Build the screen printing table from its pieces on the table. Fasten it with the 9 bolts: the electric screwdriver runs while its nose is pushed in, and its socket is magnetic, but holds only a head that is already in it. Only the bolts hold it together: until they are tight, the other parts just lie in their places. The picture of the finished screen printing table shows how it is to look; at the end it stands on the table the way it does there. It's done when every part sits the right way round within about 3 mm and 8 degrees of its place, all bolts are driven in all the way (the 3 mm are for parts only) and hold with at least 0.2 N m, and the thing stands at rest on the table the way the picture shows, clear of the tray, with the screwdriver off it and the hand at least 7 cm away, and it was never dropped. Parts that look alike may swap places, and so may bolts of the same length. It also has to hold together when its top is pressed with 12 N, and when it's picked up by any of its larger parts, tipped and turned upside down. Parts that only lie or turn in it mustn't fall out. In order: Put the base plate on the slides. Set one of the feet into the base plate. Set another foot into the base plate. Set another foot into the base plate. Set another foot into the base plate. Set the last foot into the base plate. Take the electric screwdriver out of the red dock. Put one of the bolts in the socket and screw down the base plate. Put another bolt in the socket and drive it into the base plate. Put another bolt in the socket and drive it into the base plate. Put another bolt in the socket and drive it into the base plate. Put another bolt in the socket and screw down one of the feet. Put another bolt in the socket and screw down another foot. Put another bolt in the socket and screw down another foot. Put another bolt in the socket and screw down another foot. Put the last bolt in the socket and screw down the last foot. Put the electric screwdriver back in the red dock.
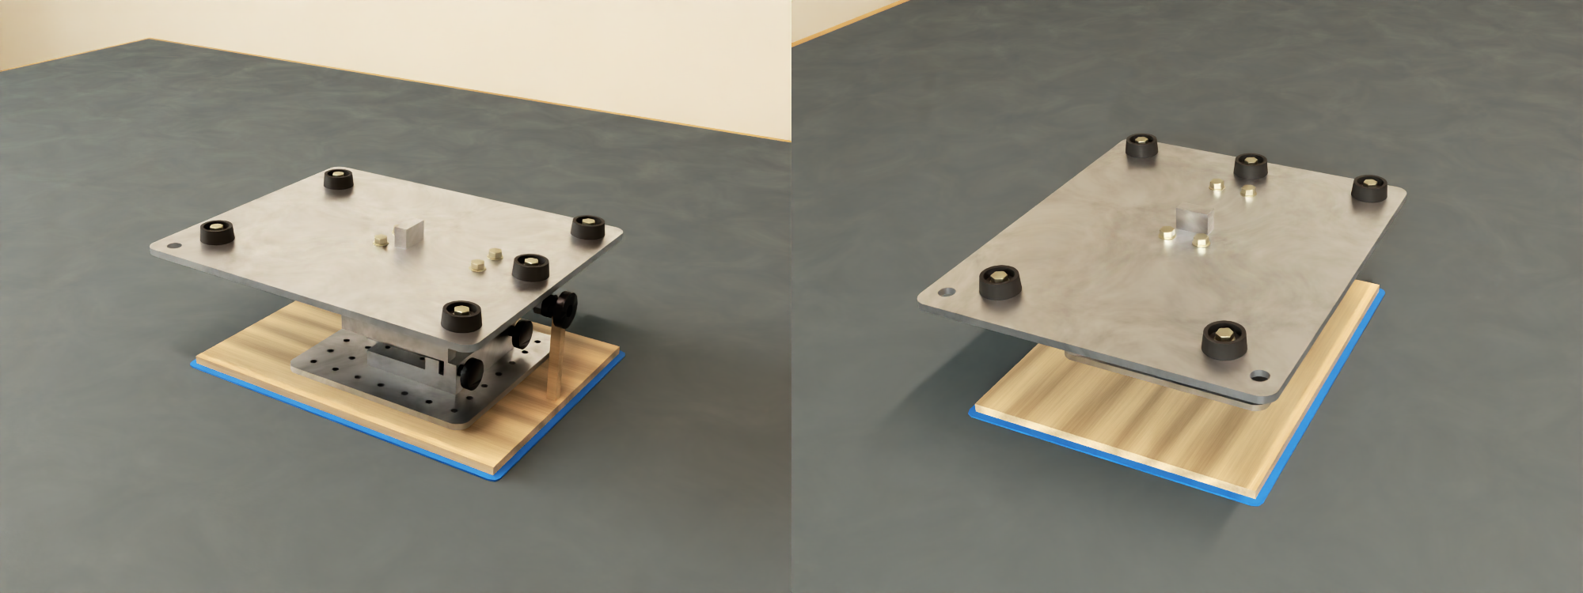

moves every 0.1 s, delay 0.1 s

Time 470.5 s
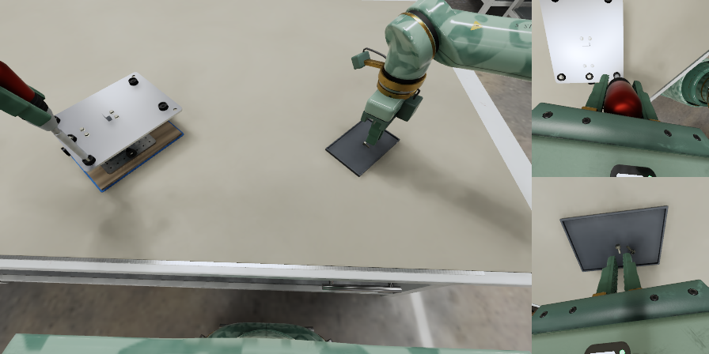C559 R551610338505600493563502578011e604538293 L420565316525595516551501414036e362532254

hold
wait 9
L499499499
hold
hold
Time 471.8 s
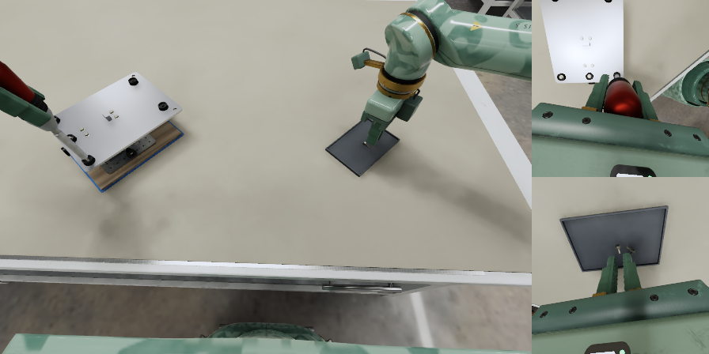C559 R551611338505600493563502578011e604538293 L420565316525595516551501414036e362532254

L500499499
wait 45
R500501499500500500497 L500499499
R501506499 L500502499
R501510498 L500504499
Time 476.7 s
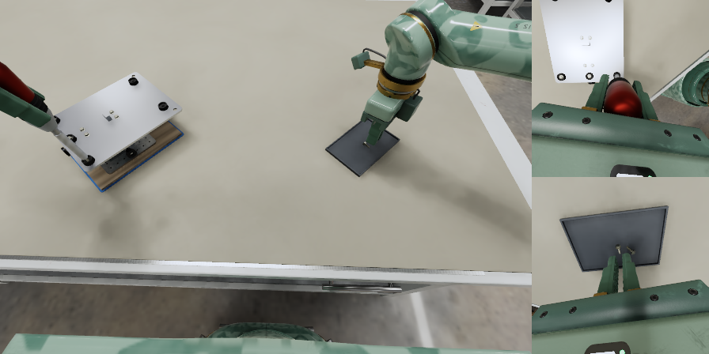C559 R551611338505600493563502578005e604538293 L420565316525595516551501414036e361532253

R501510499 L500505499
R501508499 L500506499
R500505499 L500506500
R500503500
